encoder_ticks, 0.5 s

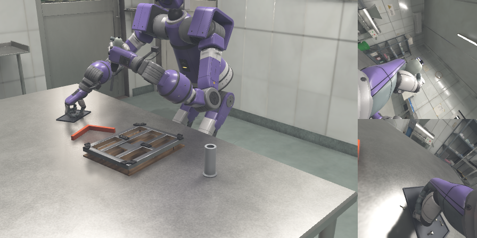R joints 52 42 -36 109 14 -80 61, 525 -242 -1, 0 0 -100, 94 -35 0, 0, tips 17 40 106, 19 53 108, 7 43 72, -10 41 64. L joints 56 21 -8 104 119 -54 34, 492 51 383, -39 -86 33, -92 36 -17, 0, tips 35 -64 103, 20 -38 67, 5 -37 66, -10 -34 61. Torso joints 385. Base. Camera 1412 1287 636, -67 -65 -35, -69 72 -1
2635,2521,1633,3283,2210,1133,2739,0,17,40,106,19,53,108,7,43,72,-10,41,64,2690,2290,1958,3235,3404,1438,2438,0,35,-64,103,20,-38,67,5,-37,66,-10,-34,61,385,0,0,2048

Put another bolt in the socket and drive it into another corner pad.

2638,2523,1636,3292,2214,1123,2738,0,17,41,106,19,51,107,7,43,71,-10,41,63,2695,2283,1947,3229,3391,1447,2435,0,35,-66,102,22,-47,58,5,-47,58,-10,-43,52,385,0,0,2048
